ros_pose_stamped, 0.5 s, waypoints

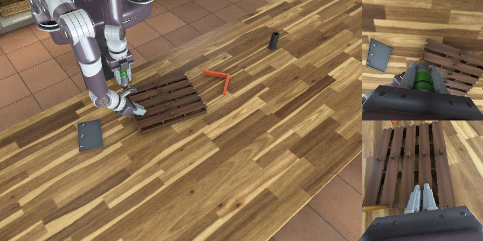R 406 -13 61, 1 67 -74, 100 0 1, 10. L 304 -31 172, 0 0 -100, 0 100 0, 34. Base. Camera 1205 -315 1022, -54 34 -77, 52 85 1
right_pose: {position: {x: 0.4065, y: -0.0126, z: 0.0611}, orientation: {x: -0.660, y: -0.660, z: -0.256, w: 0.251}}
right_gripper: {position: 0.0100}
left_pose: {position: {x: 0.3039, y: -0.0310, z: 0.1715}, orientation: {x: 0.000, y: 1.000, z: -0.001, w: 0.001}}
left_gripper: {position: 0.0338}
base: {forward: 0.0000, left: 0.0000, turn_left: 0.000}

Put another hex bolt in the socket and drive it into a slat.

right_pose: {position: {x: 0.4060, y: -0.0117, z: 0.0586}, orientation: {x: -0.661, y: -0.660, z: -0.256, w: 0.251}}
left_pose: {position: {x: 0.3043, y: -0.0315, z: 0.1704}, orientation: {x: 0.000, y: 1.000, z: -0.003, w: 0.002}}
left_gripper: {position: 0.0000}
base: {forward: 0.0000, left: -0.0001, turn_left: 0.000}
